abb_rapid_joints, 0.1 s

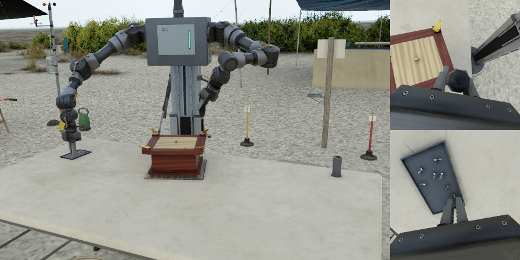R joints 44 50 -82 55 -50 -6 115, 435 -537 32, 0 0 -100, 42 91 0, 8. L joints 64 46 -78 110 -69 10 35, 408 178 292, -24 -53 -81, -91 42 -1, 31. Torso joints 934. Base. Camera 2355 507 698, -95 -18 -26, -18 98 -2
T_ROB_R: MoveAbsJ [43.7,50.2,-82.2,54.5,-50.0,-6.4,114.9], vmax, fine, tool0;
T_ROB_R: g_MoveTo 7.8;
T_ROB_L: MoveAbsJ [64.5,46.5,-77.9,110.0,-68.5,10.3,34.9], vmax, fine, tool0;
T_ROB_L: g_MoveTo 31.4;
Set_torso [933.7];
Set_base [0.0,0.0,0.0];

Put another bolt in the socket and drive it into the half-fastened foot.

T_ROB_R: MoveAbsJ [43.5,49.6,-82.4,53.5,-49.4,-6.3,114.3], vmax, fine, tool0;
T_ROB_R: g_MoveTo 8.9;
T_ROB_L: MoveAbsJ [64.5,46.5,-77.9,110.1,-68.5,10.3,35.0], vmax, fine, tool0;
T_ROB_L: g_MoveTo 0.4;
